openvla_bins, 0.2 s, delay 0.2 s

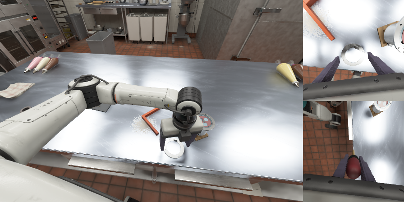R 447 98 244, 0 71 71, 30 -67 68, 36. L 98 184 483, 0 71 71, 99 -10 10, 99. Base. Head 18 45. Camera 505, 0 -71 -71

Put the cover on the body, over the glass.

128 128 128 128 128 128 51 128 128 128 128 128 129 198 128 128 128 128 128
